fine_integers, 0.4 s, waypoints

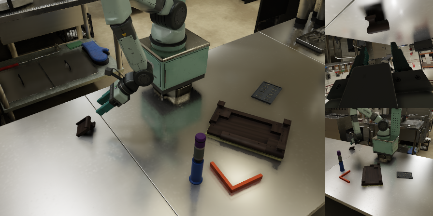R 94 -413 124, -36 -68 -64, 88 -47 0, 53. Camera 972 -709 882, -63 42 -65, 56 83 0
9442,-41260,12441,21476,12834,-10085,5255

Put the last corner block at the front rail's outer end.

7577,-41265,5570,21283,13061,-9988,5255
